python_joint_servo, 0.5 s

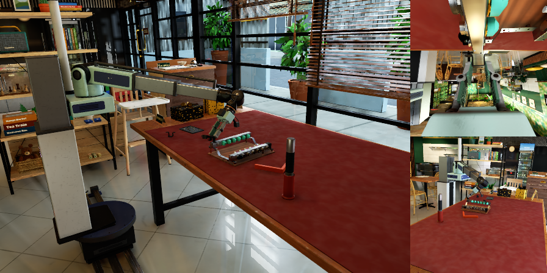R joints 44 81 211 206 -35 -110 126, 514 -616 114, -70 -8 -71, 11 -99 0, 26. Torso joints 685. Base. Camera -262 -1909 593, 46 83 -31, 87 -50 -4
arm.servo_j([0.765, 1.410, 0.211, 0.206, -0.607, -1.916, 2.206])
arm.gripper.move(0.026)
torso.move(0.685)
base.move(0.000, 0.000, 0.000)

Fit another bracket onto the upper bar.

arm.servo_j([0.765, 1.400, 0.212, 0.207, -0.597, -1.906, 2.224])
arm.gripper.move(0.016)
